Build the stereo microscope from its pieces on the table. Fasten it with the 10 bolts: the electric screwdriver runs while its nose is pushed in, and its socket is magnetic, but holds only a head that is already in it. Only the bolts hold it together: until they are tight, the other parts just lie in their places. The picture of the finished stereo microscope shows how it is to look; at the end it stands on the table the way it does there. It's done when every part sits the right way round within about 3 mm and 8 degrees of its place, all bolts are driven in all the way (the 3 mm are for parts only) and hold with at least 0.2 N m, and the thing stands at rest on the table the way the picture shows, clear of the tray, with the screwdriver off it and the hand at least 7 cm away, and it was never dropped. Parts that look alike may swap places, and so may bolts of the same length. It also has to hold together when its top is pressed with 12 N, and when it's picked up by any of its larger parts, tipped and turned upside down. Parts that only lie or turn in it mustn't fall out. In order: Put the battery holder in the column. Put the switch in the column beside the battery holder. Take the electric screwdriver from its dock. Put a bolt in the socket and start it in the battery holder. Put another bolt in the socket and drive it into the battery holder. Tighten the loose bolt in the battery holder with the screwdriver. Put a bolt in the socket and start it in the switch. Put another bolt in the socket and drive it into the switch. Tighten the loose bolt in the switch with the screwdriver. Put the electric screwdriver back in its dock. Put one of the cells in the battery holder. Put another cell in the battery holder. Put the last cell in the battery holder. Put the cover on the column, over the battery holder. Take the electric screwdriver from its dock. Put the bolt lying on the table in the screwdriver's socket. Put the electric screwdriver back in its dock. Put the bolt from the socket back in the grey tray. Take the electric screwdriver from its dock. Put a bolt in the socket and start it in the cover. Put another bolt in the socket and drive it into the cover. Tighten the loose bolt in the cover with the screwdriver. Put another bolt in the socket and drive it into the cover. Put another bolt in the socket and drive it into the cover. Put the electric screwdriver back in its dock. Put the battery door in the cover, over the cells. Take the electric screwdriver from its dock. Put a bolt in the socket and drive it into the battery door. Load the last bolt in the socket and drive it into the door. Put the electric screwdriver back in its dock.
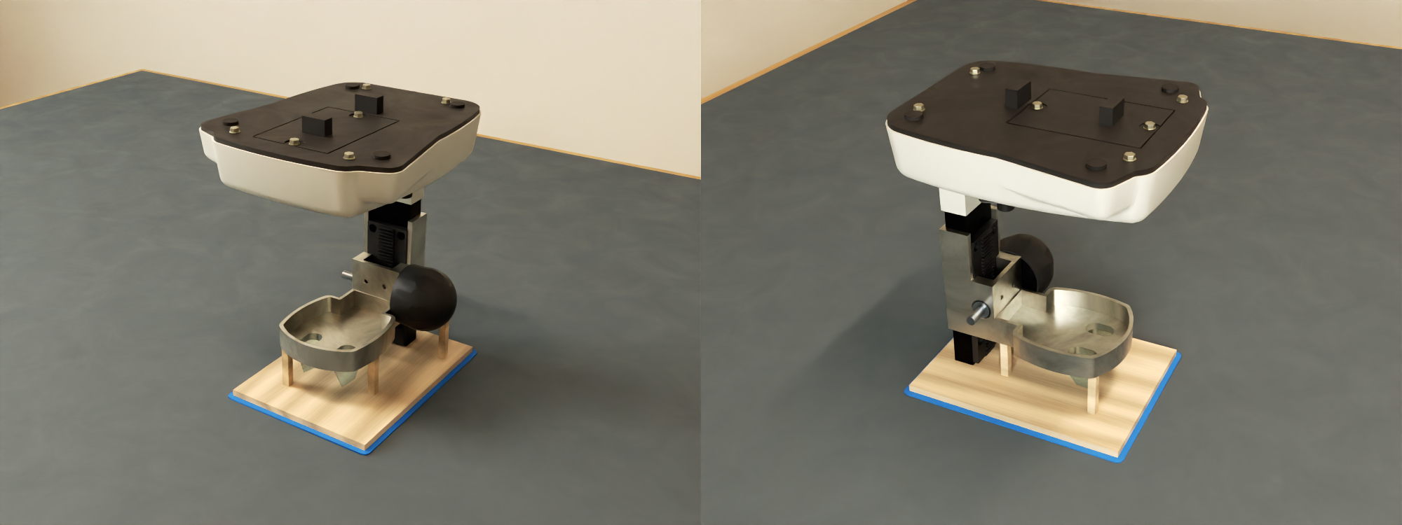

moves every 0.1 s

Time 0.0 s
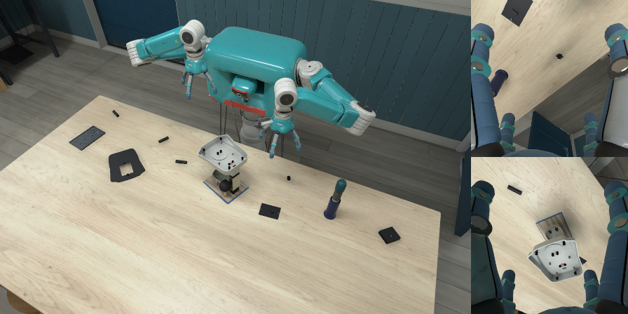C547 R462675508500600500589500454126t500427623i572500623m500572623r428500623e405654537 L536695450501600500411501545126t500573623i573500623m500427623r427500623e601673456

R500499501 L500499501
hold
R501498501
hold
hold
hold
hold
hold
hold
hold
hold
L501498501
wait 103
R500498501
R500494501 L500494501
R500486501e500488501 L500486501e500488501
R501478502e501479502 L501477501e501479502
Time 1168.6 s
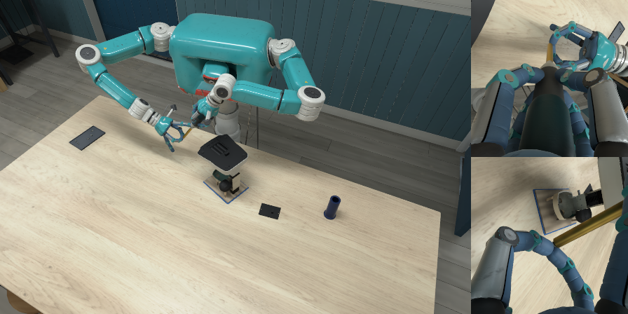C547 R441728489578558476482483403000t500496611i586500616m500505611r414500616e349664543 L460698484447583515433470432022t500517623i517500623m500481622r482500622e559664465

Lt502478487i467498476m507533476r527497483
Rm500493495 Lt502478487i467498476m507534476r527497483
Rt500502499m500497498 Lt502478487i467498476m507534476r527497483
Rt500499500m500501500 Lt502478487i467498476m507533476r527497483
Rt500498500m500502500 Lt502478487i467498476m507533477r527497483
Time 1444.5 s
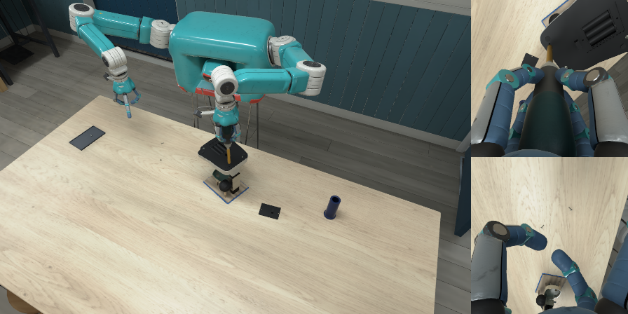C547 R386704516500600501594499533012t500487611i596500608m500513611r404500609e342636572 L489678441500600499421501561022t500517623i516500623m500481622r482500622e556640467

R513527490499452500500 Li468494477m501532478r529494481
R513525490499452500500 Li468494477m501532478r529494481
R512526491500452500500 Li468494477m501532478r529494481
R512526491500451500500 Li468494477m501532478r529494481
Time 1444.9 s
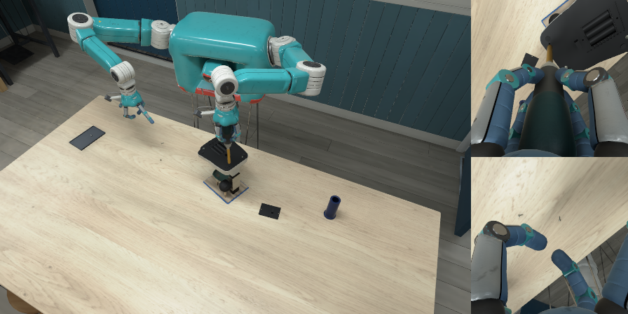C547 R391716512500600501549499587012t500487611i596500608m500513611r404500609e343642562 L489678441500600499421501561022t500517623i516500623m500481622r482500622e556640467

R513527491499451500500e505514476 Li468494477m501532478r529494481
R514526490499452500500 Li468494477m501532478r529494481
R513526491500452500500 Li468494477m501532478r529494481
R512527492500452500500 Li468494477m501532478r529494481
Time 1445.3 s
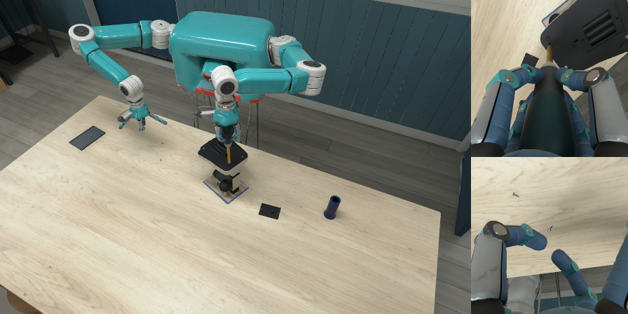C547 R397729507500600501478499598012t500487611i596500608m500513611r404500609e346649551 L490678441500600499420501561022t500517623i516500623m500481622r482500622e556640467

R511527492499452500500e508515480 Li468494477m501532478r529494481
R511527492499452500500 Li468494477m501532478r529494481
R511527493500452500500 Li468494477m501532478r529494481
R511528493500451500500 Li468494477m501532478r529494481
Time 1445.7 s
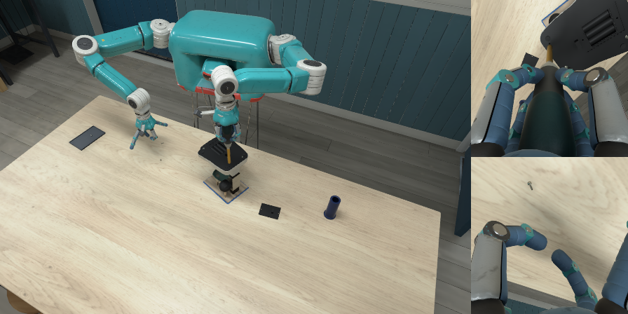C547 R402741504499600501419499559012t500487611i596500608m500513611r404500609e350656542 L490678441501600499420501561022t500517623i516500623m500481622r482500622e556639467

R511527492500451500500e512514482 Li468494477m501532478r529494481
R511525491499452499500 Li468494477m501532478r529494481
R511524492499454499500 Li468494477m501532478r529494481
R509523494500459500500 Lt500477486i468494477m501532478r529494481
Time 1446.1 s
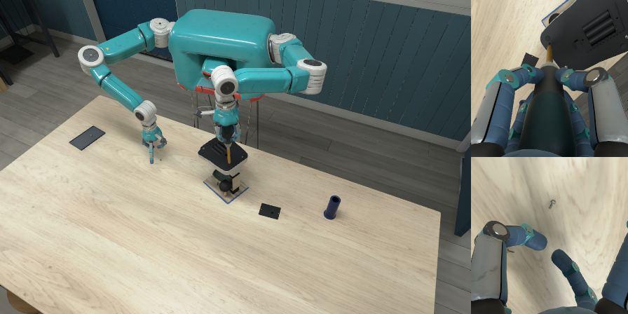C547 R406753500500600500400500491012t500487611i596500608m500513611r404500609e355663535 L490678441501600499420501561022t500517623i516500623m500481622r482500622e556639467

R506516495500470500500 L500497501i468494477m501532478r529494481
R504509498500481500500 Li468494477m501532478r529494481
R502502500499492500500 Li468494477m501532479r529494481
Li468494477m501532479r529494481
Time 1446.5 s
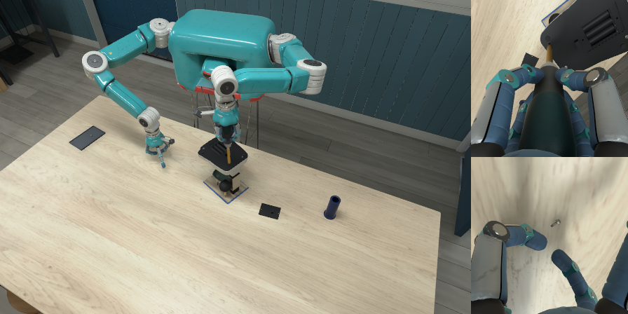C547 R408759498500600500408500461012t500487611i596500608m500513611r404500609e358666532 L489678441501600499421501561022t500517623i516500623m500481622r482500622e556638467

R500499501500500500500 Li468494477m501532478r529494481
R500499501 Li468494477m501533477r529494481
Li468494477m501533477r529494481
Li468494477m501533478r529494481
Li468494477m501532478r529494481
Li468494477m501532478r529494481
Li468494477m501533478r529494481
Li468494477m501533477r529494481
Li468494477m501533477r529494481
Li468494477m501533478r529494481
Li468494477m501532478r529494481
Li468494477m501533478r529494481
Li468494477m501533478r529494481
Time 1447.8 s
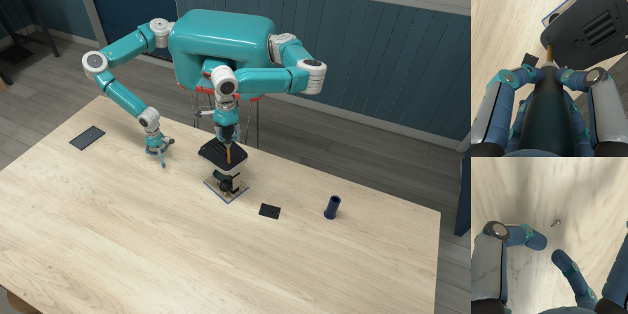C547 R408759498500600500408500461012t500487611i596500608m500513611r404500609e358666532 L489678441501600499420501561022t500517623i516500623m500481622r482500622e556638467

Li468494477m501533478r529494481
R500503500 Li468494477m501533478r529494481
R501508499500501500500 Li468494477m501533477r529494481
R501513498 Li468494477m501533477r529494481
R501516497499502500500 Li468494477m501533477r529494481
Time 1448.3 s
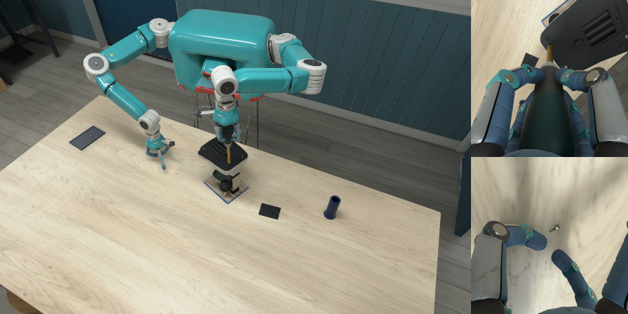C547 R408761498500600500408500462012t500487611i596500608m500513611r404500609e359668531 L489678441501600499420501561022t500517623i516500623m500481622r482500622e556638467

R501515497 Li468494477m501533478r529494481
R501511499 Li468494477m501533478r529494481
R501507501 Li468494477m501533477r529494481
R500505502 Li468494477m501533477r529494481
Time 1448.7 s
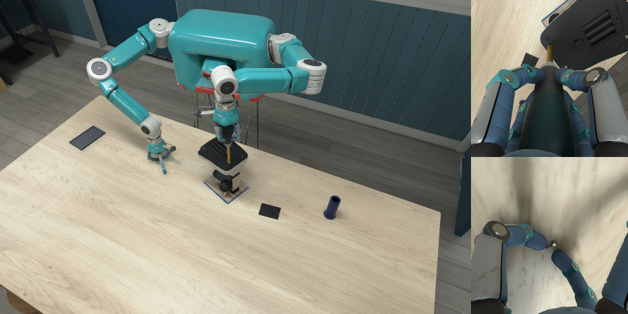C547 R409768496500600500407500463012t500487611i596500608m500513611r404500609e360672531 L489678441501600499420501561022t500517623i516500623m500481622r482500622e556638467

R500502501500500500500 Li468494477m501533477r529494481
R500501501 Li468494477m501533478r529494481
Rt500500501 Li468494477m501533478r529494481
Li468494477m501533477r529494481
Li468494477m501533477r529494481
Li468494477m501533477r529494481
Li468494477m501533478r529494481
Rt500500502 Li468494477m501533478r529494481
Rm500500502 Li468494477m501533477r529494481
Li468494477m501533477r529494481
R499501501 Li468494477m501533477r529494481
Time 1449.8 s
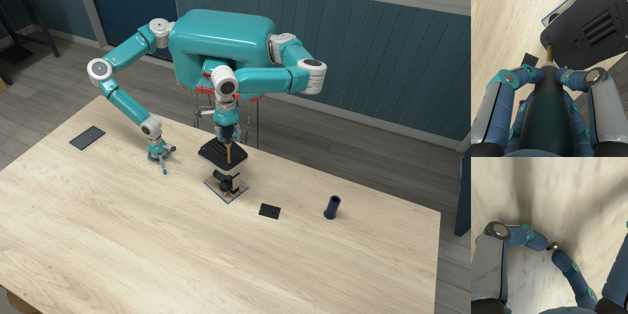C547 R409768497500600500407500463012t500488611i596500608m500513611r404500609e361673531 L490678441500600499420501561022t500517623i516500623m500481622r482500622e556639467

Li468494477m501533478r529494481
Li468494477m501533478r529494481
Rm500501501 Li468494477m501533477r529494481
Rt500499501 Li468494477m501533477r529494481
Li468494477m501533477r529494481
Rt500505500m500495500 Li468494477m501533477r529494481
Li468494477m501533477r529494481
Li468494477m501533477r529494481
Rt500504500m500495500 Li468494477m501533477r529494481
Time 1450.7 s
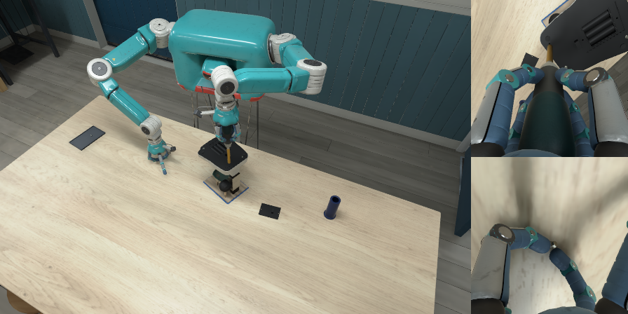C547 R409768496500600500407499463004t500492611i596500608m500509611r404500609e360673531 L490678441501600499420501561022t500517623i516500623m500481622r482500622e556639467

Rt500504501m500495501 Li468494477m501533477r529494481
Rt500504501 Li468494477m501533477r529494481
Rt500499500m500499500 Li468494477m501533477r529494481
Rt500501498i498500502m500497497r501500501 Li468494477m501533477r529494481
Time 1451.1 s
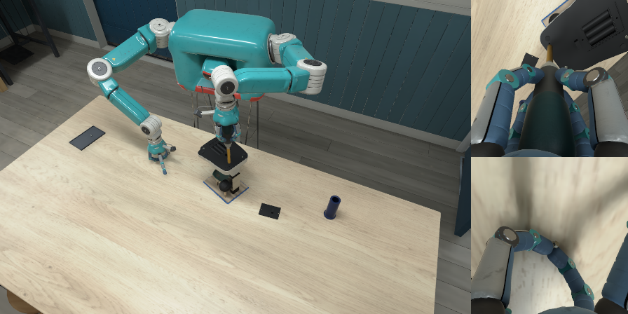C547 R409768496500600499407499463000t500495611i596500608m500507611r404500609e360673531 L490678441500600499420501561022t500517623i516500623m500481622r482500622e556639467

Ri496500503r503500503 Li468494477m501533477r529494481
Rt500503499i495500504m500496498r505500504 Li468494477m501533477r529494481
Ri495500504r505500504 Li468494477m501533477r529494481
Ri496500503r505500504 Li468494477m501533477r529494481
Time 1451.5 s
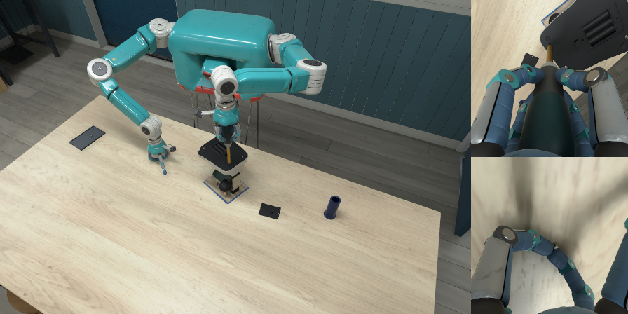C547 R409768496500600500407499463000t500495610i593500611m500506610r406500611e361673531 L490678441500600499420501561022t500517623i516500623m500481622r482500622e556639467

Rt500502499i495500504r505500504 Li468494477m501533477r529494481
Ri495500504r505500504 Li468494477m501533477r529494481
Li468494477m501533477r529494481
Ri495500504 Li468494477m501533477r529494481
Li468494477m501533477r529494481
Li468494477m501533477r529494481
Li468494477m501533477r529494481
Ri495500504 Li468494477m501533477r529494481
Li468494477m501533477r529494481
Li468494477m501533477r529494481
Ri496500503 Li468494477m501533477r529494481
Ri497500502 Li468494477m501533477r529494481
Li468494477m501533477r529494481
Ri496500503 Li468494477m501533477r529494481
Ri495500504 Li468494477m501533477r529494481
Li468494477m501533477r529494481
Li468494477m501533477r529494481
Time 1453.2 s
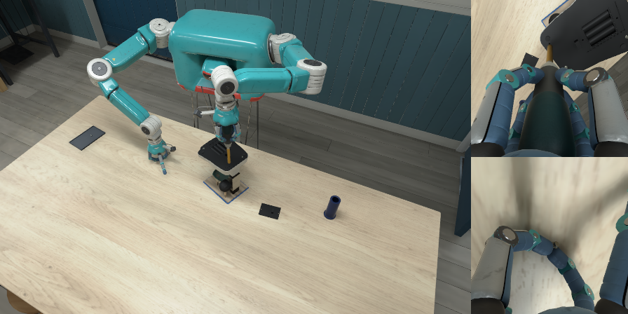C547 R409768496500600499407499463000t500495610i592500613m500506611r407500612e360673531 L490678441500600499420501561022t500517623i516500623m500481622r482500622e556639467

Ri497500502 Li468494477m501533477r529494481
Li468494477m501533477r529494481
Li468494477m501533477r529494481
Ri495500503 Li468494477m501533477r529494481
Ri495500504 Li468494477m501533477r529494481
Li468494477m501533477r529494481
Li468494477m501533477r529494481
Ri496500503 Li468494477m501533477r529494481
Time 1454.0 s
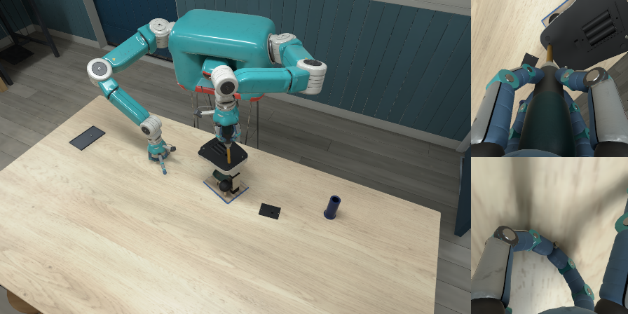C547 R409768496500600499407499463000t500495610i592500612m500506611r407500612e360673531 L490678441501600499420501561022t500517623i516500623m500481622r482500622e556639467

Ri498500501r504500503 Li468494477m501533477r529494481
Rt500501500i499500501m500498499r502500502 Li468494477m501533477r529494481
Rt500499500i499500500m500501500r500500501 Li468494477m501533477r529494481
Rt500498500i501500500m500502500 Li468494477m501533477r529494481
Rt500497500i499500501m500503500 Li468494477m501533477r529494481
Rt500495500i501500500m500505500r499500499 Li468494477m501533477r529494481
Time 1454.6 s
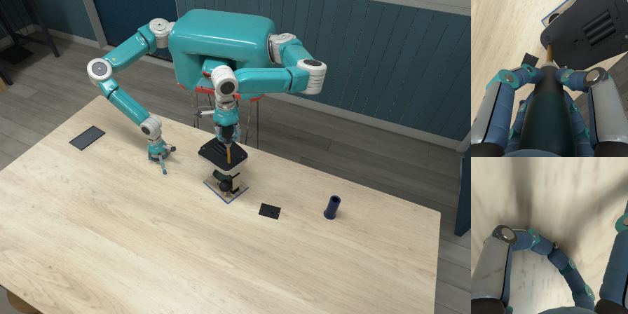C547 R409768496500600499407499463000t500494610i593500612m500507610r407500611e360673531 L490678441501600499420501561022t500517623i516500623m500481622r482500622e556639467

Rt500493501m500506501 Li468494477m501533477r529494481
Rt500493501i501500499m500507501 Li468494477m501533477r529494481
Rt500494502i502500498m500506502r498500498 Li468494477m501533477r529494481
Li468494477m501533477r529494481
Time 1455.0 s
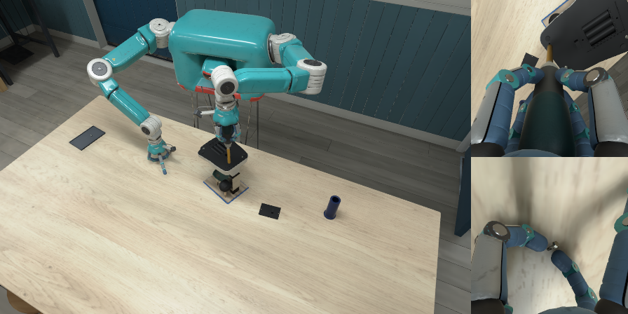C547 R409768496500600500407499463013t500487610i593500612m500513610r407500611e360673531 L490678441500600499420501561022t500517623i516500623m500481622r482500622e556639467

Rt500497502i503500497m500504502 Li468494477m501533477r529494481
Rt500500501m500499500r497500497 Li468494477m501533477r529494481
Rt500503499i502500498m500495498r499500499 Li468494477m501533477r529494481
Rt500505497i499500501m500492495r502500501 Li468494477m501533477r529494481
Rt500506497i496500503m500492495r504500504 Li468494477m501533477r529494481
Rt500498502i504500497m500503503r497500497 Li468494477m501533477r529494481
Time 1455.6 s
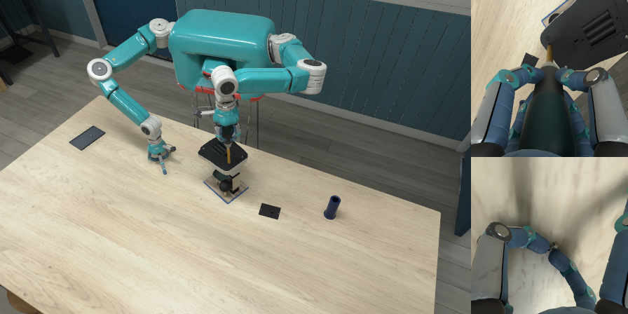C547 R409769496500600500407500463003t500491608i593500612m500507607r407500612e360673531 L490678441501600499420501561022t500517623i516500623m500481622r482500622e556639467

Ri504500496m500505504r496500496 Li468494477m501533477r529494481
R500500501i504500496r495500496 Li468494477m501533477r529494481
R501497502i503500497m500503502 Li468494477m501533477r529494481
Rt500497502i501500499m500504502r499500499 Li468494477m501533477r529494481
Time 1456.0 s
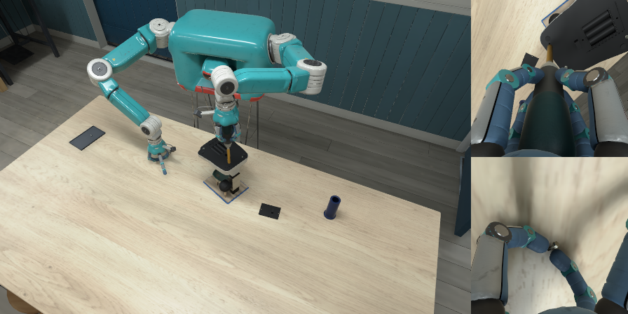C547 R409769497500600500407500463009t500489610i597500608m500511610r403500608e360673531 L489678441501600499420501561022t500517623i516500623m500481622r482500622e556639467

Rt500497502r501500501 Li468494477m501533477r529494481
R499499501i499500501m500501501 Li468494477m501533477r529494481
R499500501 Li468494477m501533477r529494481
R500501502 Li468494477m501533477r529494481
Li468494477m501533477r529494481
Li468494477m501533477r529494481
Li468494477m501533477r529494481
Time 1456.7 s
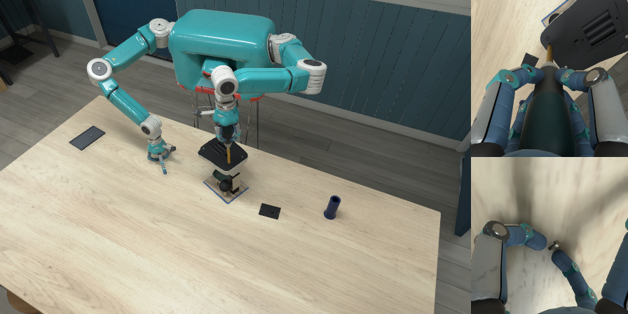C547 R409768497500600500407499463013t500487611i596500609m500513611r404500608e360673531 L490678441501600499420501561022t500517623i516500623m500481622r482500622e556639467

Li468494477m501533477r529494481
Li468494477m501533477r529494481
Li468494477m501533477r529494481
Rt500499502 Li468494477m501533477r529494481
Li468494477m501533477r529494482
Li468494477m501533477r529494482
Rt500499502 Li468494477m501533477r529494481
Li468494477m501533477r529494481
Li468494477m501533477r529494481
Li468494477m501533477r529494481
Li468494477m501533477r529494481
Li468494477m501533477r529494481
Li468494477m501533477r529494481
Rt500503501m500497500 Li468494477m501533477r529494481
Rt500505500m500495500 Li468494477m501533477r529494481
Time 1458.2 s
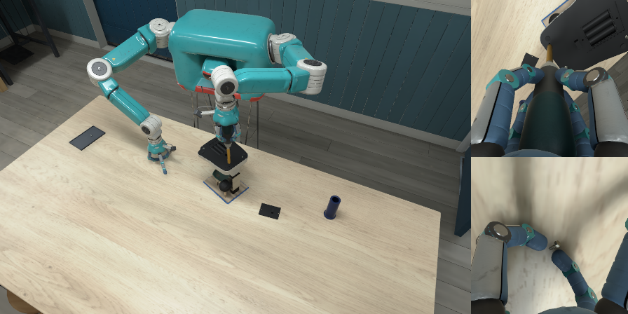C547 R409768497500600500407500463010t500488611i596500609m500512611r404500608e360673531 L490678441500600499420501561022t500517623i516500623m500481622r482500622e556639467

Li468494477m501533477r529494481
Rt500505500m500495500 Li468494477m501533477r529494481
Rt500505500m500495500 Li468494477m501533477r529494481
Li468494477m501533477r529494481
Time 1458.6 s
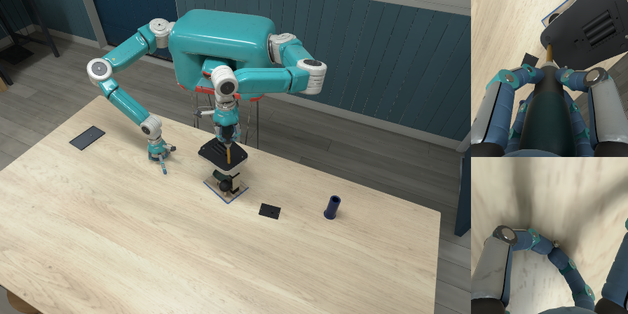C547 R409768497500600500407499463000t500495611i596500609m500507611r404500608e360673531 L490678441500600499420501561022t500517623i516500623m500481622r482500622e556639467

Rt500503500m500495500 Li468494477m501533477r529494481
Rt500501499i499500501m500498498r501500501 Li468494477m501533477r529494481
Rt500502498i496500504m500496497r505500504 Li468494477m501533477r529494481
Ri495500504 Li468494477m501533477r529494481
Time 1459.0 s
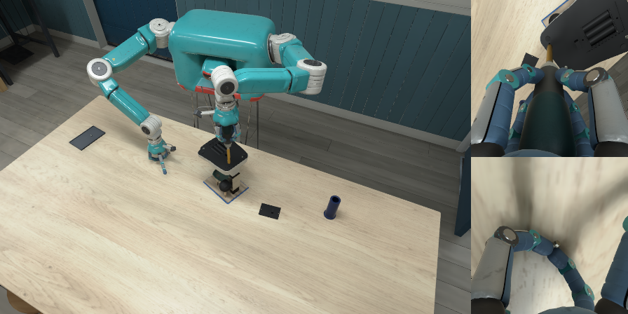C547 R409768497500600500407499463000t500495610i595500609m500507611r405500609e360673531 L490678441501600499420501561022t500517623i516500623m500481622r482500622e556639467

Ri495500504r505500504 Li468494477m501533477r529494481
Rt500501499i495500504r505500504 Li468494477m501533477r529494481
Ri495500504r505500504 Li468494477m501533477r529494481
Rr505500504 Li468494477m501533477r529494481
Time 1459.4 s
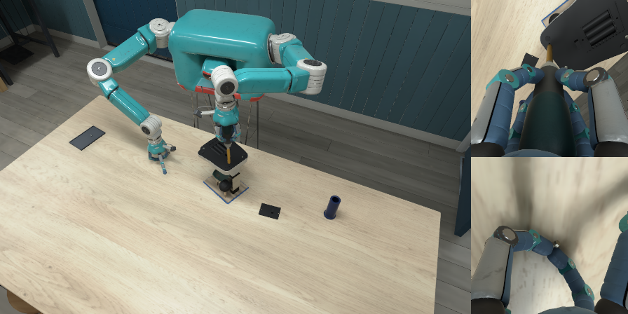C547 R409768497500600500407499463000t500495610i592500612m500506610r407500612e360673531 L490678441501600499420501561022t500517623i516500623m500481622r482500622e556639467

Ri495500504r505500504 Li468494477m501533477r529494481
Rt500502499m500497498 Li468494477m501533477r529494481
Li468494477m501533477r529494481
Ri496500503 Li468494477m501533477r529494481
Li468494477m501533477r529494481
Rr505500504 Li468494477m501533477r529494481
Li468494477m501533477r529494481
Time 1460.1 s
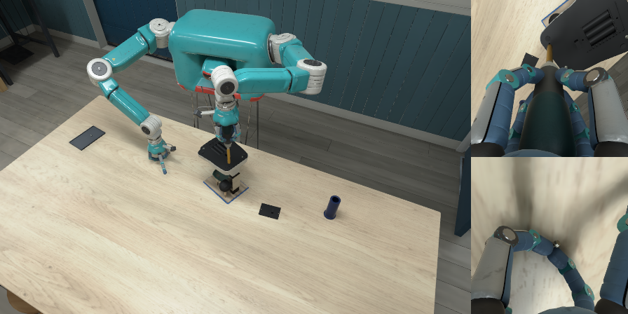C547 R409768497500600500407499463000t500495610i592500612m500506610r407500612e360673531 L490678441501600499420501561022t500517623i516500623m500481622r482500622e556639467

Li468494477m501533477r529494481
Rr504500503 Li468494477m501533477r529494481
Li468494477m501533477r529494481
Li468494477m501533477r529494481
Li468494477m501533477r529494481
Li468494477m501533477r529494481
Li468494477m501533477r529494481
Rr505500504 Li468494477m501533477r529494481
Li468494477m501533477r529494481
Rr504500503 Li468494477m501533477r529494481
Li468494477m501533477r529494481
Li468494477m501533477r529494481
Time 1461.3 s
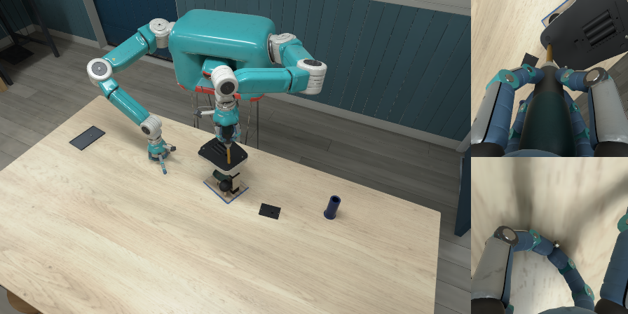C547 R409768497499600500407499463000t500495610i592500612m500506611r408500613e360673531 L490678441500600499420501561022t500517623i516500623m500481622r482500622e556639467

Li468494477m501533477r529494481
R500501501 Li468494477m501533477r529494481
Li468494477m501533477r529494481
Li468494477m501533477r529494481
Li468494477m501533477r529494481
Li468494477m501533477r529494481
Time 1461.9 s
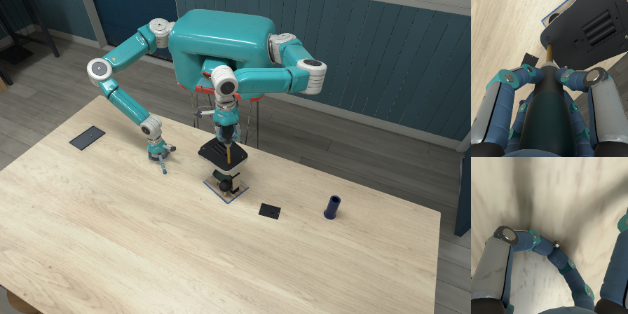C547 R409768497499600500407499463000t500495610i592500612m500506611r409500613e360673531 L490678441500600499420501561022t500517623i516500623m500481622r482500622e556639467

Rt500504497m500493495 Li468494477m501533477r529494481
Rt500507494i495500504m500489491 Li468494477m501533477r529494481
R500499502t500508493m500487489r505500504 Li468494477m501533477r529494481
R500496502t500509493m500486489 Li468494477m501533477r529494481
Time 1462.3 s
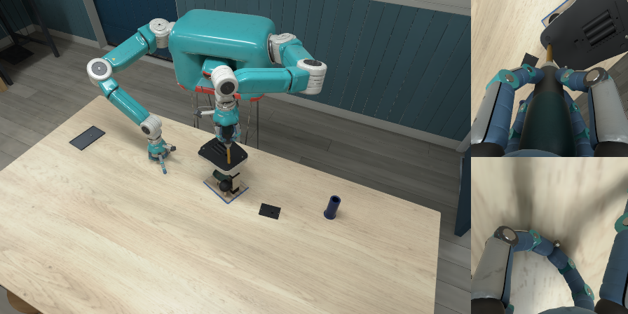C547 R409768497499600500407500463000t500495610i592500613m500506610r410500614e360672531 L490678441501600499420501561022t500517623i516500623m500481622r482500622e556639467

R501491501500501500500i493500505r506500504 Li468494477m501533477r529494481
R501484501500503500500 Li468494477m501533477r529494481
R500481501499512498500r503500502 Li468494477m501533477r529494481
R499484501499526495500i497500502r504500502 Li468494477m501533477r529494481
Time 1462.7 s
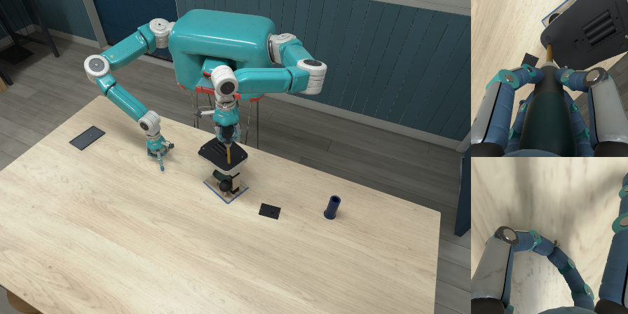C547 R409762497502600499403501476000t500496611i585500617m500506611r415500617e358670532 L490678441500600499420501561022t500517623i516500623m500481622r482500622e556638467

R498487502500538492500i496500502r505500503 Li468494477m501533477r529494481
R498489502501544491500r504500502e487500517 Li468494477m501533477r529494481
R498491502502546491500r504500502 Li468494477m501533477r529494481
R498492502503547490500i496500502 Li468494477m501533477r529494481
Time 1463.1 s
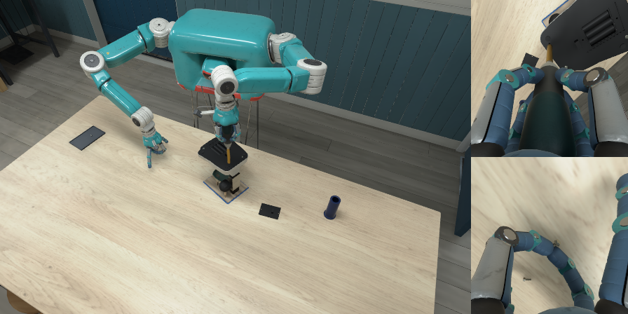C547 R408758497514599496409514540000t500496611i581500619m500506611r420500620e353670539 L490678441500600499420501561022t500517623i516500623m500481622r482500622e556638467

R497492502505547490500i496500502r503500501 Li468494477m501533477r529494481
R498492502506547489500i496500502r503500501 Li468494477m501533477r529494481
R498492502508546488500i497500501r503500501e491501516 Li468494477m501533477r529494481
R498491502509546488500i497500501 Li468494477m501533477r529494481
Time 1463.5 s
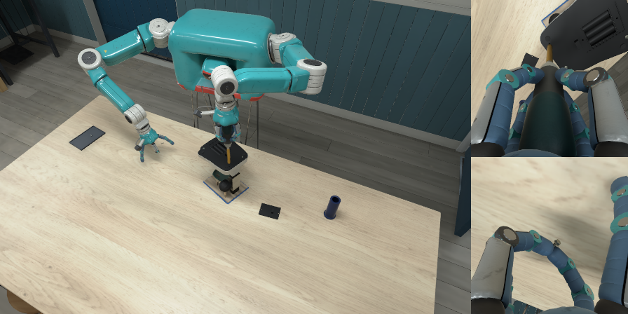C547 R407755498526596493460518590000t500496611i577500621m500506611r424500621e348671547 L489678441501600499421501561022t500517623i516500623m500481622r482500622e556638467

R499491502511546488500 Li468494477m501533477r529494481
R499492504513545487500 Li468494477m501533477r529494481
R498491503514544487500 Li468494477m501533477r529494481
R497491502515544486500 Li468494477m501533477r529494481
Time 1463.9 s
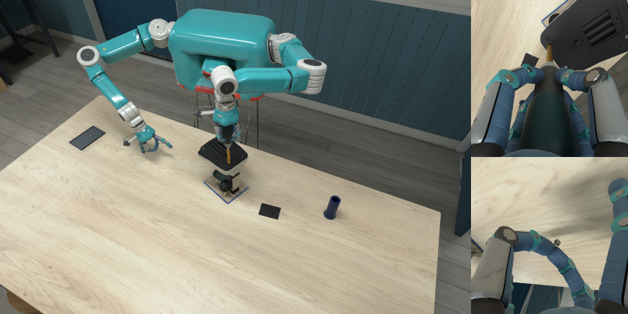C547 R407752499538592489528500596000t500496611i575500622m500506611r424500622e345672554 L489678441500600499420501561022t500517623i516500623m500481622r482500622e556638467

R498491502516543486500e494498513 Li468494477m501533477r529494481
R498491503518542485500 Li468494477m501533477r529494481
R498491502519541485500 Li468494477m501533477r529494481
R498491502520541485500 Li468494477m501533477r529494481
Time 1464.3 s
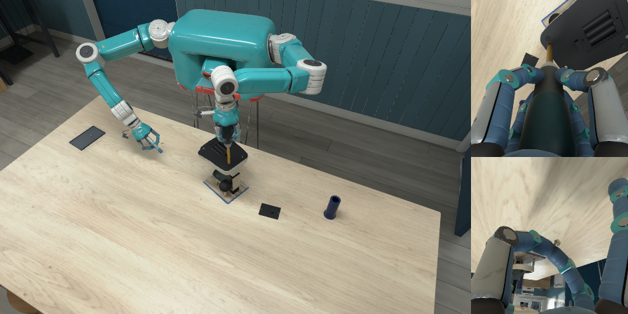C547 R406749499549586486571470564000t500496611i575500622m500506611r424500622e342672560 L490678441501600499421501561022t500517623i516500623m500481622r482500622e556639467

R499491502522540484500 Li468494477m501533477r529494481
R499491502523539484500 Li468494477m501533477r529494481
R498491502524538484500 Li468494477m501533477r529494481
R497490501525537483500 Li468494477m501533477r529494481
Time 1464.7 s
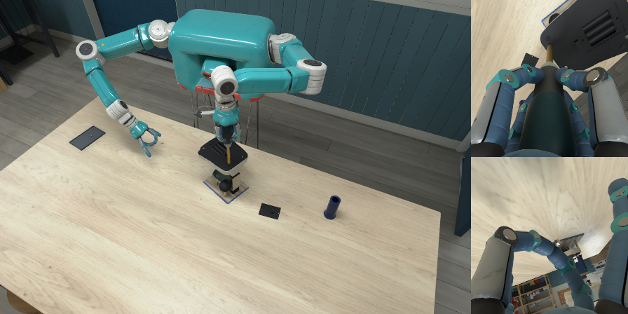C547 R405746500559579482580440501000t500496611i575500622m500506611r424500622e341671565 L489678441501600499420501561022t500517623i516500623m500481622r482500622e556639467

R497490501526536482500 Li468494477m501533477r529494481
R498491502527535482500 Li468494477m501533477r529494481
R498491503529534482500 Li468494477m501533477r529494481
R498491503530533482500 Li468494477m501533477r529494481
